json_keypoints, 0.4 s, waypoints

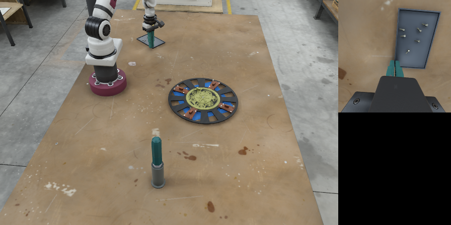R 152 360 777, -1 0 -100, 67 74 0, 3. Camera 385 -996 1563, -7 72 -69, 100 10 0
{"arm": {"points": [152.3, 359.3, 896.5, 144.0, 351.0, 776.5, 159.3, 368.1, 776.5]}}

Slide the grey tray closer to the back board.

{"arm": {"points": [183.4, 320.7, 896.5, 176.0, 314.6, 776.4, 191.9, 326.9, 776.5]}}
